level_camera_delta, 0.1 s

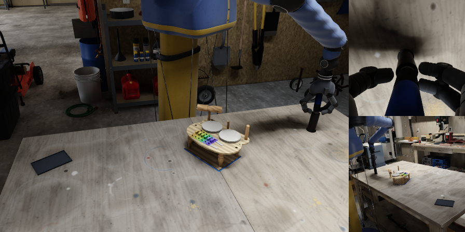R 705 689 1234, 3 100 1, 100 -3 -5, 38, tips 0 -32 159, 15 27 159, -15 29 159. Base. Camera 793, 0 50 87, 100 0 0

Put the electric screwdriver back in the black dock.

R500498500500500500506t500498501i500505501m500504501
